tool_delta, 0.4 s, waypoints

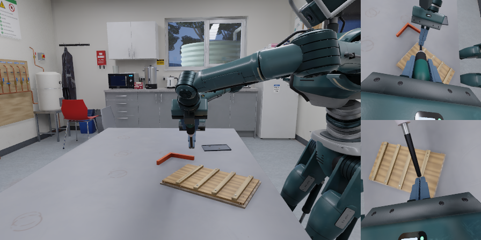R 43 283 918, -5 80 -59, -100 0 8, 1. L 33 173 793, 6 70 71, 100 0 -8, 30. Base. Camera 404, 0 19 98, 100 1 0

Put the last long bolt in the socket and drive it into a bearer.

R505500499500502498499 L502501500500499500470 B500501500
